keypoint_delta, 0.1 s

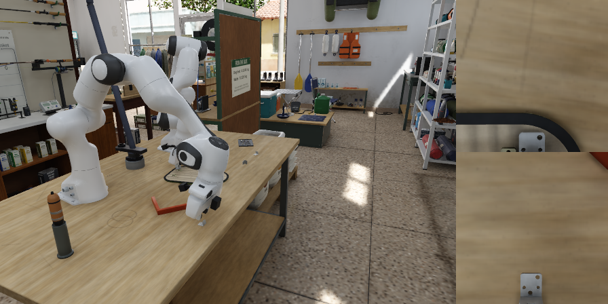R -103 556 983, -24 96 11, 41 0 91, 34. L -268 567 1513, -25 97 8, 29 0 96, 20. Camera 605, -1 32 95, 100 2 0

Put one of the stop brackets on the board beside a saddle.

R500500500 L500502500499500496501500504
